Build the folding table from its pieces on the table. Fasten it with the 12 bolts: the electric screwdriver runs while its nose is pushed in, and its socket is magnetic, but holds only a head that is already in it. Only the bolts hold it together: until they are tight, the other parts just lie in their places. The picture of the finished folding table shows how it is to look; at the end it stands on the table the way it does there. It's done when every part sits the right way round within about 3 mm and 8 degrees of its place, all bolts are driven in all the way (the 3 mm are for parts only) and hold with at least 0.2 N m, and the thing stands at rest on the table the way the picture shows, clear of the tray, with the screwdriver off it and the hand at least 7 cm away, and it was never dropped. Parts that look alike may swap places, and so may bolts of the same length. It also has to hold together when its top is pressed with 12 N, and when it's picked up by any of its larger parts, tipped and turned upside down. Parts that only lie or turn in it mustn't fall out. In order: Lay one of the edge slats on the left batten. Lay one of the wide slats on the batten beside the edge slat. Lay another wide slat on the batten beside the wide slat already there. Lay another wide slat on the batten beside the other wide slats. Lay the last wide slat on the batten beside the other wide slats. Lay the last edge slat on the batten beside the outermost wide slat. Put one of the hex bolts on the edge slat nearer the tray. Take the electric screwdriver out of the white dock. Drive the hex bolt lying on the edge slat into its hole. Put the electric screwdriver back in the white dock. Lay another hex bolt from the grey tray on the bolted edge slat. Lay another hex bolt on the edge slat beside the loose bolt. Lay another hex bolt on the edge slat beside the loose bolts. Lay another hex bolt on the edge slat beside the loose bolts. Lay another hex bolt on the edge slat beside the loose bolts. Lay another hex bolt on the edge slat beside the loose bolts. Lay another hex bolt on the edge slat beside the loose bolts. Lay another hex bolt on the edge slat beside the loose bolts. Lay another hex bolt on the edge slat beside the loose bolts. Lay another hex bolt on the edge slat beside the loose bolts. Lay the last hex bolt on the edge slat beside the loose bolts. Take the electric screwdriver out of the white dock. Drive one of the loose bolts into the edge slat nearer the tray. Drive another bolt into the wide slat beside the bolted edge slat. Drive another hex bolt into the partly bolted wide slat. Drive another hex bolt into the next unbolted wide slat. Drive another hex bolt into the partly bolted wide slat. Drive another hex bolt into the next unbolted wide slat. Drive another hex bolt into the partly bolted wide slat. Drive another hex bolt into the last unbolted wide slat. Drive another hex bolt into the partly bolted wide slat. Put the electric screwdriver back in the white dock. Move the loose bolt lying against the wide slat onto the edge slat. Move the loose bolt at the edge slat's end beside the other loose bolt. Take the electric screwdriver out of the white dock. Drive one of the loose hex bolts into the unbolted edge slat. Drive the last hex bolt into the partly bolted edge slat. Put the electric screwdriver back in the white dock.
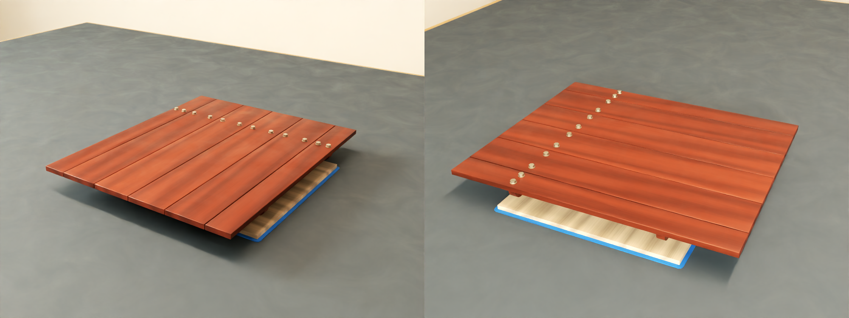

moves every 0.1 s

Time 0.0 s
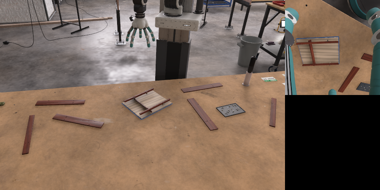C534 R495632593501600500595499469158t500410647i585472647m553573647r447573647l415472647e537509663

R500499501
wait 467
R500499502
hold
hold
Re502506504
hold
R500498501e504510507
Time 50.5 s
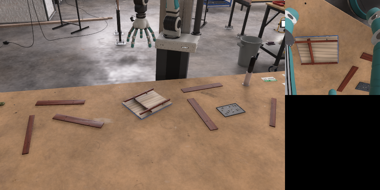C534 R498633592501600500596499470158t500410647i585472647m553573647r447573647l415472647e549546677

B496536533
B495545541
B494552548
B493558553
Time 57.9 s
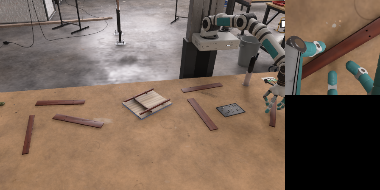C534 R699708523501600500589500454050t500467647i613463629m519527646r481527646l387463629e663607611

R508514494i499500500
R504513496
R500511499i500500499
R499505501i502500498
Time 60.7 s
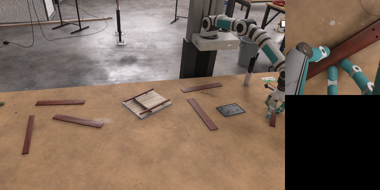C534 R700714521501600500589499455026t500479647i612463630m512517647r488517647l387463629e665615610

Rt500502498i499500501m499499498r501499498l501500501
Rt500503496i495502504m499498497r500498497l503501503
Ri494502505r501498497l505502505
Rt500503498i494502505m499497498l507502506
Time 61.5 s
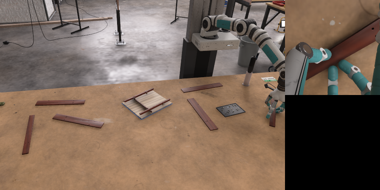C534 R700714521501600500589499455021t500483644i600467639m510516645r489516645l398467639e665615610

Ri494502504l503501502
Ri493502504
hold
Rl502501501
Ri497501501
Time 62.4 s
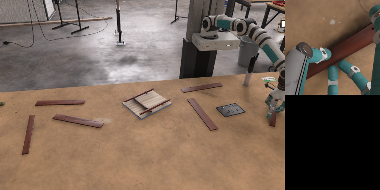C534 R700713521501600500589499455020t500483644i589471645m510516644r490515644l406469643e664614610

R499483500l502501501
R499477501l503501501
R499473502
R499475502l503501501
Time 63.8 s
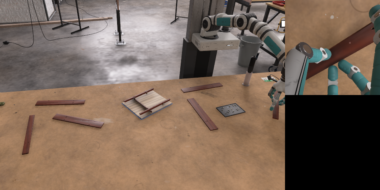C534 R700700521501600500589499455020t500483644i589471645m510516644r490515644l410471645e664607612

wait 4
B500497500
B500488500
B500475500
B500462500
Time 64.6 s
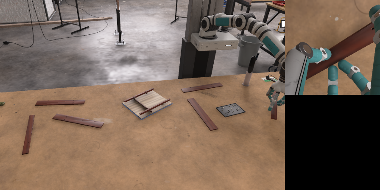C534 R696700520501600500589499455020t500483644i589471645m510516644r490515644l411471645e659607611

B500452500
B499444500
B499439500
B500435500
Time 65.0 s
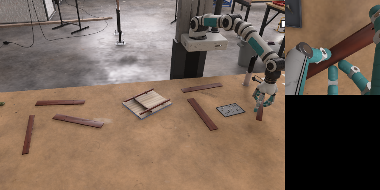C534 R672700517501600500589499455020t500483644i589471645m510516644r490515644l410471645e636606608

B500434500
B499436500
B499441500
B500447500
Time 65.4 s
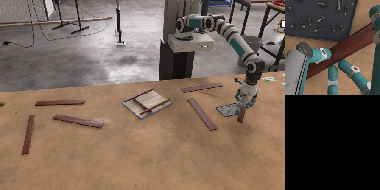C534 R646700514502600500589499455020t500483644i589471645m510516644r490515644l410471645e609607604

B500456500
B500467499
R500499501 B500479499
hold
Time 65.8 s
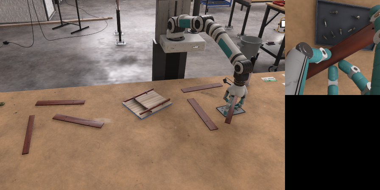C534 R630700511502600500589498455020t500482644i589471645m510516644r490515644l410471645e594607602

hold
hold
hold
hold
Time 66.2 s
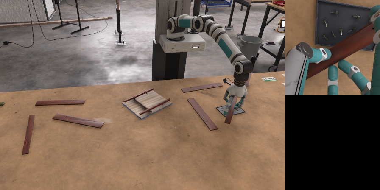C534 R631700511501600500589499455020t500483644i589471645m510516644r490515644l410471645e594607602

hold
hold
hold
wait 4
R498496501
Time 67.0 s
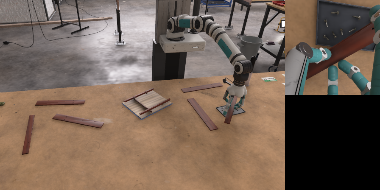C534 R630700511501600500589499455020t500483644i589471645m510516644r490515644l410471645e594607602

R495490501500502500500
R486487501500506500500
R470491502500512500500
R456496502500517500500
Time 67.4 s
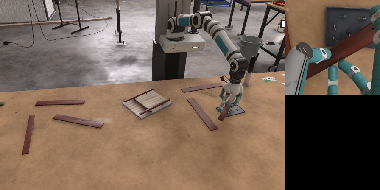C534 R622696511501600500583499444020t500482644i589471645m510516644r490515644l411471645e591602603

R448498501500520500500
R447498501500522500500
R448498501500522500500
R448498502500522500500
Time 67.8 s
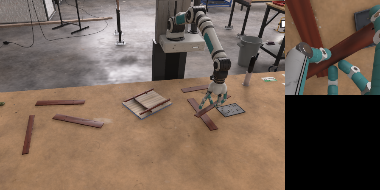C534 R600696511502600500561499421020t500482644i589471645m510515644r490515644l411471645e581594603

R447499502500522500500
R446499502501522500500
R446499503500521501500
R446499503500521501500
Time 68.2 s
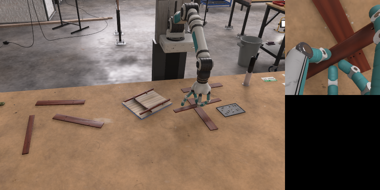C534 R577696512501600499533499406020t500482644i589471645m510515644r490515644l411471645e571590604

R447499503500522500500
R448499501500522500500
R448499502500522501500
R448500502500521501500
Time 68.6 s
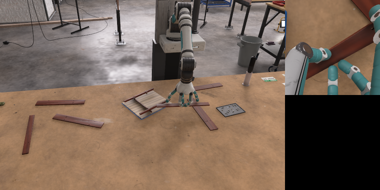C534 R555696512501600500500500400020t500482644i589471645m510515644r490515644l411471645e561589604

R447499502500521500500
R447497502500522500500
R447497502500522500500
R448499501500522501500
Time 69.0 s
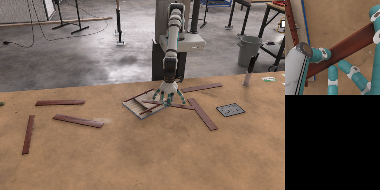C534 R532696512501600499469500405020t500482644i589471645m510515644r490515644l411471645e550591604

R449500501500522501500
R449499502500521501500
R448499502500521500500
R448498501500521500500
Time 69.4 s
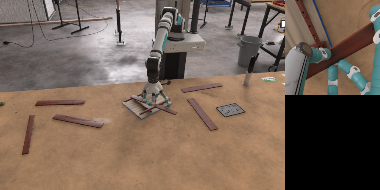C534 R510696512501600500440500420020t500482644i589471645m510515644r490515644l411471645e540596604

R450499501500521500500
R456499501499519501500
R467499501499514501500
R479498501500508501500
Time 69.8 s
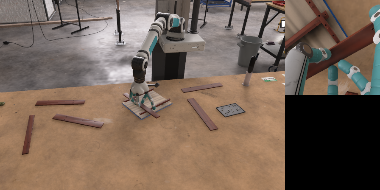C534 R493696512500600499423500437020t500482644i589471645m510515644r490515644l410471645e531604603

R491499502500504500500
hold
R501498501
hold
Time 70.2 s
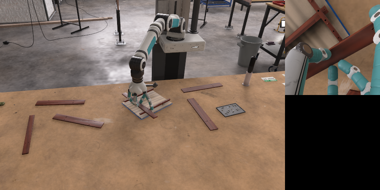C534 R492696512501600499421500438020t500482644i589471645m510515644r490515644l411471645e530606603

hold
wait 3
R499499501
R497498501500499500500
R496498501
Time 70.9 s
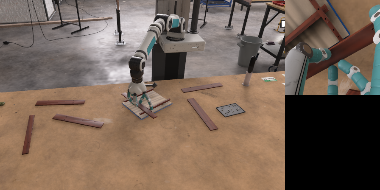C534 R491696512501600499422500438020t500482644i589471645m510515644r490515644l411471645e530606603

hold
hold
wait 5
R500499502
R497501507
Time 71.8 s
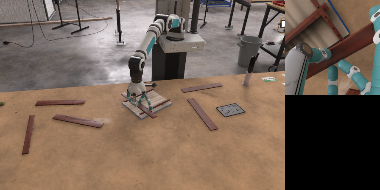C534 R491696513501600499422500437020t500482644i589471645m510515644r490515644l411471645e530607603

R493505514500499500500
R487509523
R483512529500499500500
R486513523
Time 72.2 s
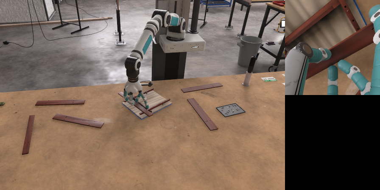C534 R484700522501600499423500437020t500482644i589471645m510515644r490515644l410471645e527601607

R492514513500499501500
R498513505
R501510502
R501504501
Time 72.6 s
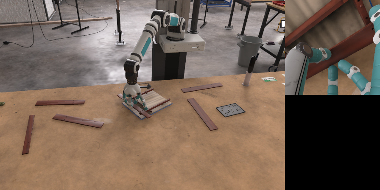C534 R483706524500600500423500436020t500482644i589471645m510515644r490515644l411471645e526601607

R501500501
hold
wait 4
Rt500500499i502500500m501500500r499500500l499500500
Rt500491501i510497495m506507501r494507501l490497495
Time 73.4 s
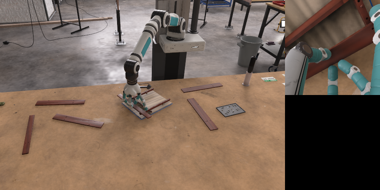C534 R483706524500600499423499436021t500482644i591470644m510516644r489515644l409471644e526601607

Rt500480502i518494489m512515502r488515502l487496492
Rt500478502i517494488m513517502r487517502l484495489
Rt500485501i514495489l486495489
Rl489496491
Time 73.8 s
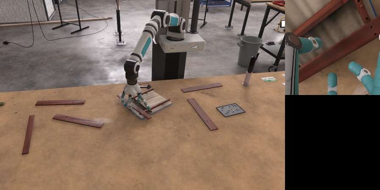C534 R483706524500600499423499436064t500459646i611464631m523532646r477532646l392465633e526601607

Rm502503500r498503500l495498496
Ri501500499l497499498
hold
hold
R500498501
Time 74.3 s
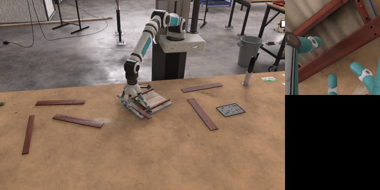C534 R483706524500600500423499436068t500458646i612463629m525534646r475534646l387463629e526601607

hold
R499498501499500501500
R497498503497501503500
R495499504495501505500
R493500506494501507500
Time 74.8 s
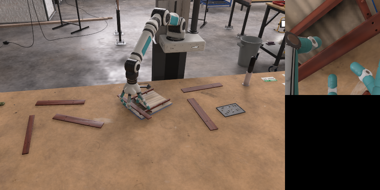C534 R482706524496600496423494437068t500458646i612463629m525534646r475534646l387463629e526598609

R492500505494501507500
R493499503496501505500
R495499500498501503500
R496499498
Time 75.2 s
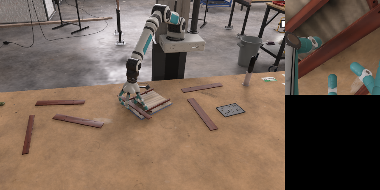C534 R479706525488599490423485439068t500458646i612463629m525534646r475534646l387463629e527594610

R497499498
R498499499
hold
R503498502
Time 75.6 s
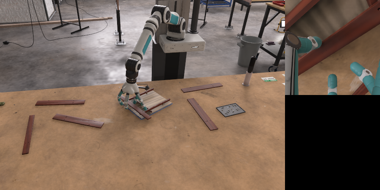C534 R477706524488599490423484439068t500458646i612463629m525534646r475534646l387463629e526595610

R505494503
R505487503
R508481505501500498500
R517477507503500496500
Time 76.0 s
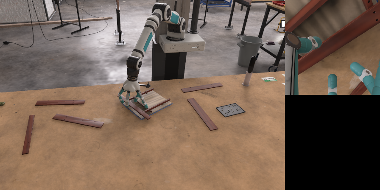C534 R480702525489599490422485439068t500458646i612463629m525534646r475534646l387463629e528591611

R525473509505500495500
R530470510505500494500
R528471510505500494500
R521478509504500495500
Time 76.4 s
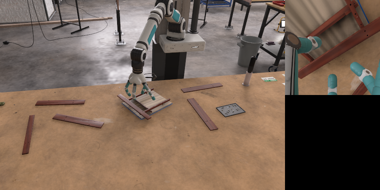C534 R491690529496600497422495438068t500458646i612463629m525534646r475534646l387463629e532583615

R513487505503500496500
R506494502
R502498501
hold
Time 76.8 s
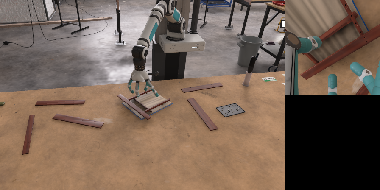C534 R495687530500600499422500438068t500458646i612463629m525534646r475534646l387463629e533582615

hold
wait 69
R503499501t500499500m501501500r499501500
R510500500500501500500
R520501498500502500500
